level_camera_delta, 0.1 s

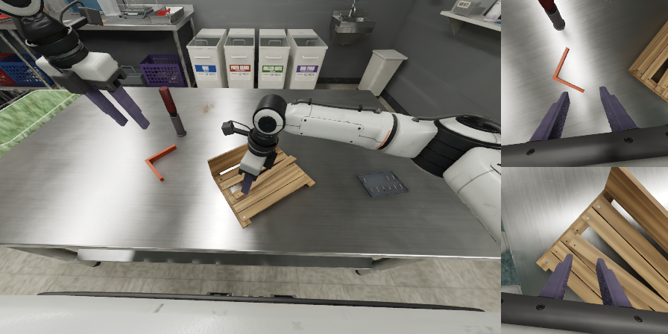R -6 446 294, -18 98 2, 38 5 92, 44. L -316 271 377, 5 98 20, 98 -1 -20, 56. Base. Head 2 51. Camera 526, 0 78 63, 100 0 0

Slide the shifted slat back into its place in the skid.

R501500507497534495500 L500500500 B500500500 E500500
